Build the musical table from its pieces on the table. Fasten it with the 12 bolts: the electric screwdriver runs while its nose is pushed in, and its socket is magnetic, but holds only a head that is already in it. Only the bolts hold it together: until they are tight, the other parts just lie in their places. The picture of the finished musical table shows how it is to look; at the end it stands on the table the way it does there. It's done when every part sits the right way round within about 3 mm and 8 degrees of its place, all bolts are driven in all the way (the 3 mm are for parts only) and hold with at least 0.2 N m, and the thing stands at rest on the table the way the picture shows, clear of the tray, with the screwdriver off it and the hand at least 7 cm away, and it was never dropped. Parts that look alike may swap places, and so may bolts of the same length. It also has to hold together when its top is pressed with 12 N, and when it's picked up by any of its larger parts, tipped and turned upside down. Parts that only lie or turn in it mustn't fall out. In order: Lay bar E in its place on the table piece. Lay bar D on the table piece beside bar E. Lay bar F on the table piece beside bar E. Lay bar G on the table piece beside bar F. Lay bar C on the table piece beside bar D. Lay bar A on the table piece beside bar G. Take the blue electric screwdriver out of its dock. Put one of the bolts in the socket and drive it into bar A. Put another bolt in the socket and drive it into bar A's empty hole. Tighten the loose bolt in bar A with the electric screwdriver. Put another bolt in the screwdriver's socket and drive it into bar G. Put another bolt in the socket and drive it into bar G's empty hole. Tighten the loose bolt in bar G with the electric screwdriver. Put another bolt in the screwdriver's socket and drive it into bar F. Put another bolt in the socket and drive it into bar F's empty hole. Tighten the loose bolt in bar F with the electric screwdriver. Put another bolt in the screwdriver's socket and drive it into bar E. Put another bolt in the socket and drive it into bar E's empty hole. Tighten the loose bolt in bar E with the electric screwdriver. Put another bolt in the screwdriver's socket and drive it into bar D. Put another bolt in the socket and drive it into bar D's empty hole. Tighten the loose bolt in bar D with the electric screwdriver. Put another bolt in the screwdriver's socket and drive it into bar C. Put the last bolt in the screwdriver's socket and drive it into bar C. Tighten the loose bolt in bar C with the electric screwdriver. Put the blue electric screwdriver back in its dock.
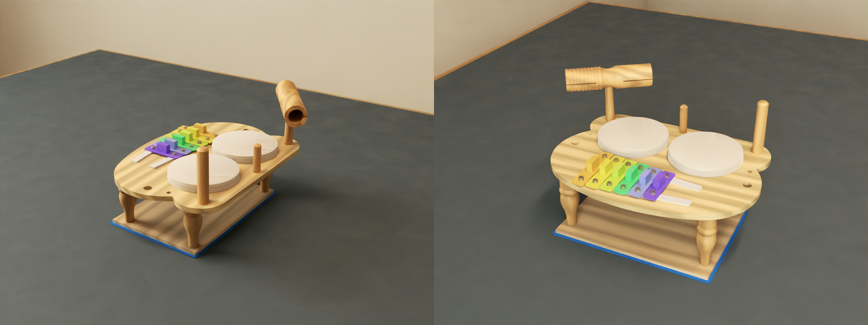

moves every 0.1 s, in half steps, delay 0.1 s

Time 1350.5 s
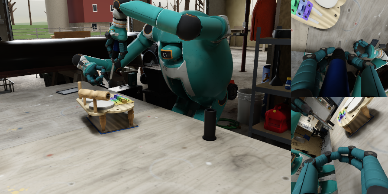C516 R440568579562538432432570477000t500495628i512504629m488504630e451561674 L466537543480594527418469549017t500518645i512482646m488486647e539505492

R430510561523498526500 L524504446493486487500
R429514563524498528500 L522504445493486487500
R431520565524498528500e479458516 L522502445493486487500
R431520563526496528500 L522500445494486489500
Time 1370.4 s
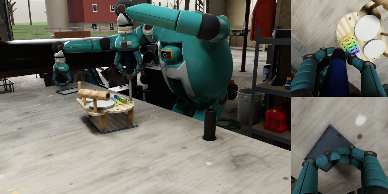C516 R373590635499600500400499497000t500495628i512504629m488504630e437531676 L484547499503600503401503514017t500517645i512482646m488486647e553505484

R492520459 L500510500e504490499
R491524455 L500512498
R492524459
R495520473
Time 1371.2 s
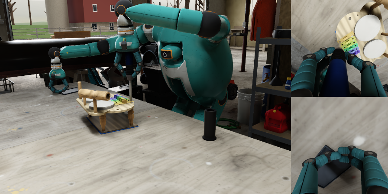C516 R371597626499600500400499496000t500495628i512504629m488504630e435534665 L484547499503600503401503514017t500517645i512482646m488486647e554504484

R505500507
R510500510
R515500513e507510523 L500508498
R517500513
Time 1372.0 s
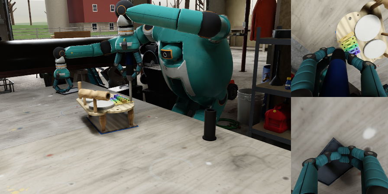C516 R377597631499600500400499496000t500495628i512504629m488504630e438536675 L484548499503600503401503514017t500517644i512482646m488486647e554504484

R514502511m500499500 L502502500
R512496510 L502498500m500514495
R507490507 L500498500
R504482509 L500498500
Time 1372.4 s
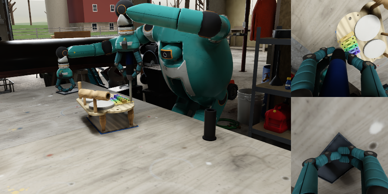C516 R380596633499600500400499497000t500495628i512504629m488505630e439536679 L484547499503600503401503514017t500518645i512482646m488486647e554503484

R502478520
R501474535
R501476545
R502480542
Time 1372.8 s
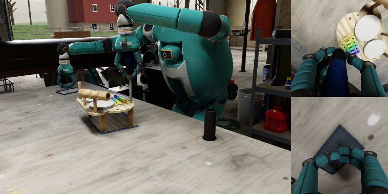C516 R380590640499600500400499496000t500495628i512504629m488505630e440532685 L484547499503600503401503514017t500518645i512482646m488486647e554503484

R502486532
R502492518
R502496508
R500500502
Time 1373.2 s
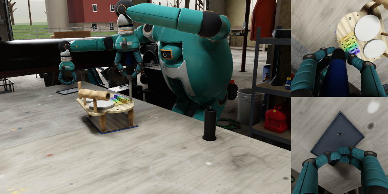C516 R380588644499600500400499496000t500495628i512504629m488505630e441530688 L484547499503600503401503514017t500518645i512482646m488486647e554503484

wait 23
Lm500514494
hold
hold
hold
hold
hold
hold
hold
hold
hold
hold
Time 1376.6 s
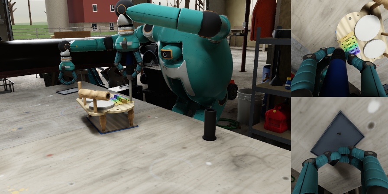C516 R380588644499600500400499496000t500495628i512504629m488505630e441530688 L484547499503600503401503514017t500518645i512482646m488486647e554503484

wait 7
R500498500500510500500
R500494500500524500500
R501490496500546500500
R504490489500570500500
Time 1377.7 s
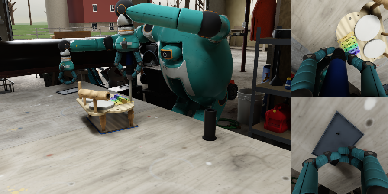C516 R381587644499600500403499523000t500495628i512504629m488505630e441530688 L484547499503600503401503514017t500518645i512482646m488486647e554503484

R509492482500586500500e498514492
R511496475500594500500
R515500471500596498500
R512498469500594500500
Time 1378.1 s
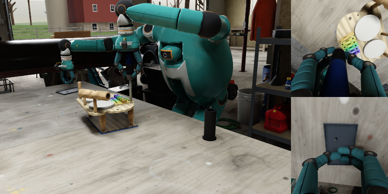C516 R383586639500600500433500575000t500495628i512504629m488505630e441533686 L484547499503600503401503514017t500518645i512482646m488486647e554504484

R513500471500594500500
R511500473500596500500e501520484
R511500471500596500500
R511502471500596500500
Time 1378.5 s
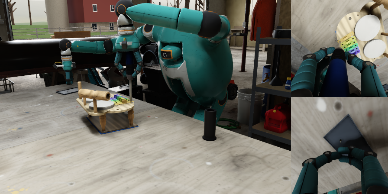C516 R386586632500600500508500600000t500495628i512504629m488505630e440537682 L484547499503600503401503514017t500518645i512482646m488486647e554504484

R511504475500594500500
R508508480500588500500e503526483
R504510489500570500500
R501510496500548500500
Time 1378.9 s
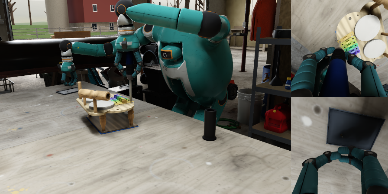C516 R387588628499600500562500579000t500495628i512504629m488505630e441541679 L484547499503600503401503514017t500518645i512482646m488486647e554504484

R500504500500526500500
hold
hold
R500500500500500500500
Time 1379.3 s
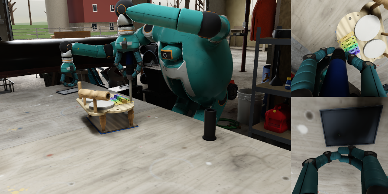C516 R387588628500600500568500574000t500495628i512504629m488505630e441542679 L484547499503600503401503514017t500518645i512482646m488486647e554504484

hold
hold
hold
hold
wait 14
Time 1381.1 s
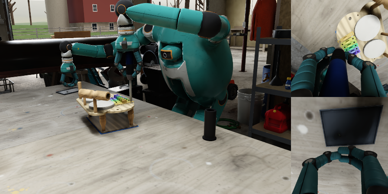C516 R387588628499600500568500574000t500495628i512504629m488505630e441542679 L484547499503600503401503514017t500518645i512482646m488486647e554504484

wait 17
R498502500
R497506505
R492510510
R483518518500498500500t500499500i500501500m500501500
R478524523t500496501i500504501m500503500
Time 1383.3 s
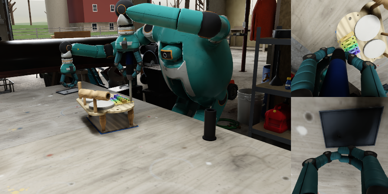C516 R386590630500600500567500574000t500495628i512504629m488505630e441542679 L484547499503600503401503514017t500518645i512482646m488486647e554504484

R482528522t500493501i500507501m500506500
R487528517500498500500m500506501
R493522507
R498512502t500498500
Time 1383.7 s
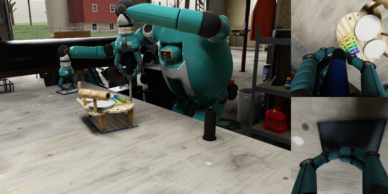C516 R382596634500600500566500575005t500489629i512511630m488510631e441543679 L484547499503600503401503514017t500518645i512482646m488486647e554504484

R500508500m500501500
hold
R500502500
hold
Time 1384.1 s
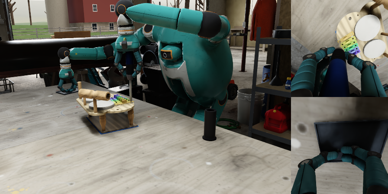C516 R382598634500600500566500575006t500488629i512511630m488511631e441543679 L484547499503600503401503514017t500518645i512482646m488486647e554504484

hold
hold
hold
hold
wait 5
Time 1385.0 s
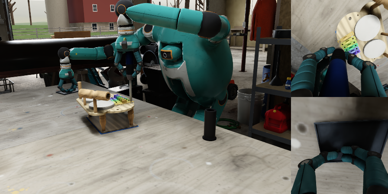C516 R382598634500600500566500575006t500488629i512511630m488511631e442543679 L484547499503600503401503514017t500518645i512482646m488486647e554504484

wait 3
R502502498
Rt500505500i500495500m500495500
hold
Ri500495500m500495500
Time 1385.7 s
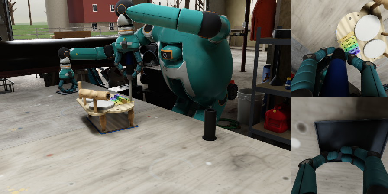C516 R382598634500600500566500575000t500492629i512508631m488508631e442543679 L484547499503600503401503514017t500518645i512482646m488486647e554504484

Rt500504500i500496500m500496500
Rt500500499i500499499m500499499
Rt500502499i500498499m500498499
Rt500502499i500498499m500498499
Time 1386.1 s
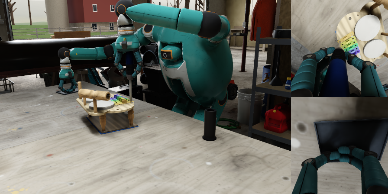C516 R382598634500600500566500575000t500493628i512505630m488505630e442543679 L484547499503600503401503514017t500518645i512482646m488486647e554504484

hold
hold
Rm500498499
R500496500
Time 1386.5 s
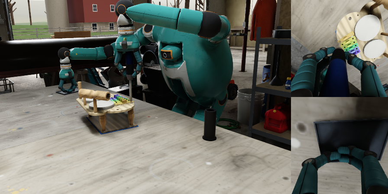C516 R382598634500600500566500575000t500494629i512505630m488504630e442543679 L484547499503600503401503514017t500518645i512482646m488486647e554504484

R500492500
R500484500
R502478500
R502478500
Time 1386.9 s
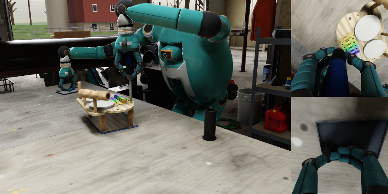C516 R382595634500600500566500575000t500494629i512505630m488504630e441542679 L484547499503600503401503514017t500518645i512482646m488486647e554504484

R500482500
R500486500
hold
hold
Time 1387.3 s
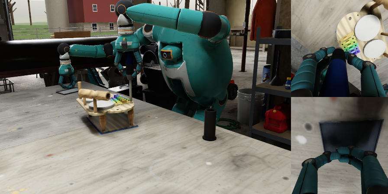C516 R382592633500600500566500575000t500494629i512505630m488504630e441541680 L484547499503600503401503514017t500518645i512482646m488486647e554504484

hold
hold
hold
hold
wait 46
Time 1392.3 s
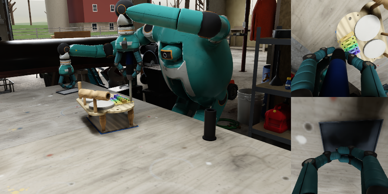C516 R382592633500600500566500575000t500494629i512505630m488504630e441541679 L484547499503600503401503514017t500518645i512482646m488486647e554504484

hold
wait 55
R500498500 L500498500
R504490497498496498500 L502492500
R509480492495490497500 L502482502
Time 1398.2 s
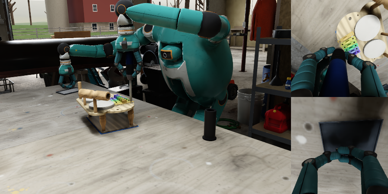C516 R383591633500600499565500576000t500494629i512505630m488504630e441541680 L484547499503600503401503514017t500518645i512482646m488486647e554504484

R526472478488472492500e502500502 L499466506503500504500e504472501
R544470463479456486500 L497458515507500505500e507462503
R558476452470444483500e502492512 L488464531510500508500
R564480444464438483500 L477480549510500510500
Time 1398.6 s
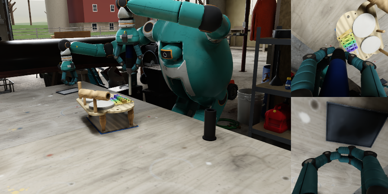C516 R393585624513598484535510593000t500494629i512504630m488504630e441540681 L482539504498600508401497514017t500518645i512482646m488486647e555498485

R564478442458436486500 L472488563510502510500
R564474442455436489500e505510503 L469488569512502510500
R565474446454438493500e505506507 L470494573512500510500
R565474446450440496500 L470498573510500510500
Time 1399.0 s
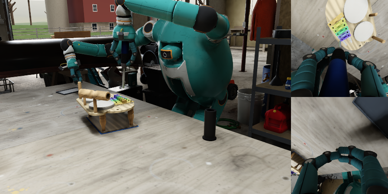C516 R408579611532587464491541591000t500494629i512504630m488504630e442541682 L475537520491598517402489514017t500518645i512482646m488486647e549499487

R566476444447444498500 L471498571510500510500
R568480442443448501500 L470496567512500510500
R565476438440450506500 L469494569512500510500
R562476435438452508500 L469494569512500510500
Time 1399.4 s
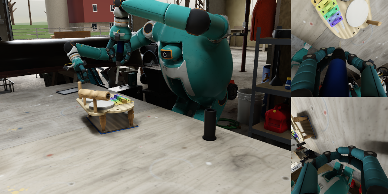C516 R421574599547571448462570561000t500494629i512504630m488504630e446550680 L469537534485596524403481513017t500518645i512482646m488486647e543502490

R562476435437456510500 L471494569511500512500e476502513
R563480437435462513500 L472496567511500512500
R564482441434466515500 L471494569512500510500
R560482443434470515500 L470492567512500510500
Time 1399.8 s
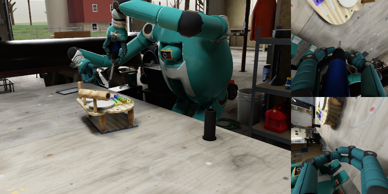C516 R435569584559548435443582508000t500494629i512504630m488504630e451562674 L463536549477592532404473511017t500518645i512482646m488486647e537503493

R557488448443478513500 L473498560510500510500
R550496453457484511500 L479504551508500509500
R540502464475492507500e527532470 L488508531
R529506470490498502500 L493510516
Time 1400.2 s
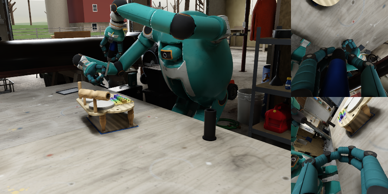C516 R446567574564531430437573474000t500494629i512504630m488504630e458571667 L458537560472589537406467509017t500518645i512482646m488486647e533505496

R518506480 L497508505
R512504487
R505500495500500500500
R502500498
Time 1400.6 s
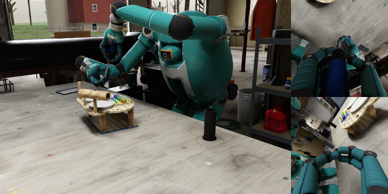C516 R449568571564530430437573474000t500494629i512504630m488504630e459572665 L457538561472589537406467509017t500518645i512482646m488486647e532506497

hold
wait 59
L500500500500498500500
L498500502505488495500
L496502503510474490500
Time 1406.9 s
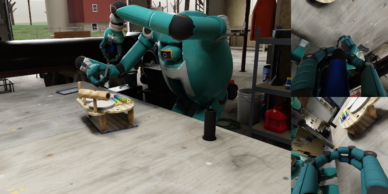C516 R449568571564530430437573474000t500494629i512504630m488504630e459572665 L457538561472589537406467507017t500518645i512482646m488486647e532506497

L495504503512468487500
L496504503512468487500
L498504502512466487500
L500504500512466487500
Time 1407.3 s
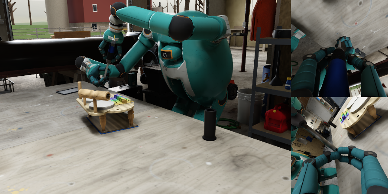C516 R449568571564530430437573474000t500495628i512504630m488504630e459572665 L456539561471588538404477482017t500518645i512482646m488486647e532506497

Ri500498499 L500504500512468487500
L500504498512468487500
L502504498512468487500
L504504497512468487500
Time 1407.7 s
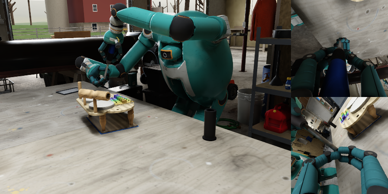C516 R449568571564530430437573474000t500495628i512505630m488504630e459572665 L456540561470587539411488457017t500518645i512482646m488486647e533507496

L502502498506480491500
L502502498
L502500502
L503500504500500500500
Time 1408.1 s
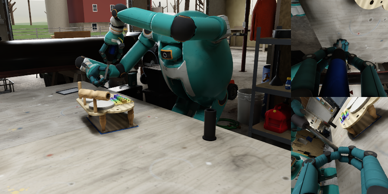C516 R449568571564530430437573474000t500495628i512505630m488504630e459572665 L457540561470587539416495446017t500518645i512482646m488486647e534507496

L499498504
L497498505
L495498503
L494498499
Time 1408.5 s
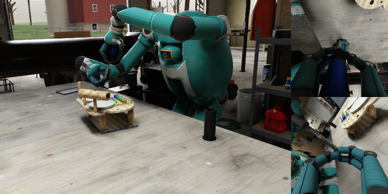C516 R449568571564530429437573474000t500495628i512505630m488504630e459572665 L457540561470587538416495446017t500518645i512482646m488486647e533506496

L497500496
L501502496502500502500
L504502497
L504502499
